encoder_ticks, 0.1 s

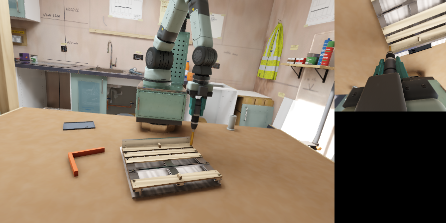R joints -28 24 2 134 -3 22 25, 298 139 950, 1 0 -100, 13 -99 0, 31. Camera 1062 -43 1160, -96 8 -27, 5 99 11
1728,2321,2069,3570,2018,2293,2330,31

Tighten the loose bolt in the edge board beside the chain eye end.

1724,2324,2066,3568,2016,2297,2334,0
